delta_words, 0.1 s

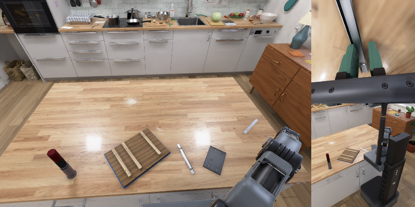R 643 808 437, 0 100 0, 62 1 -79, 21. Base. Camera 829, 0 68 73, 100 0 0

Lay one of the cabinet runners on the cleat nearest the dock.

R left 2 down 2 away 3 tipaway 0 open 1 B500500500
